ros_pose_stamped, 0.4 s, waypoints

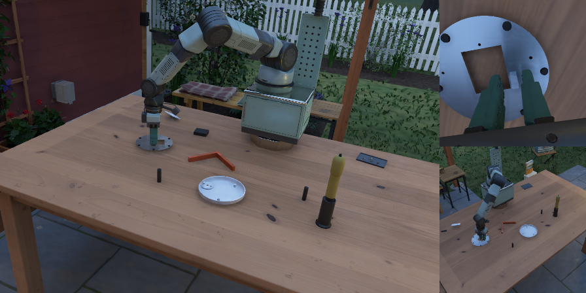R 328 -409 37, -1 0 -100, 87 49 0, 24. Camera 1514 310 696, -84 -31 -44, -38 92 8
pose: {position: {x: 0.3279, y: -0.4086, z: 0.0366}, orientation: {x: -0.506, y: -0.862, z: 0.000, w: 0.003}}
gripper: {position: 0.0238}

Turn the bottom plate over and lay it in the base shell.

pose: {position: {x: 0.3291, y: -0.4089, z: 0.0239}, orientation: {x: -0.509, y: -0.861, z: 0.000, w: -0.001}}
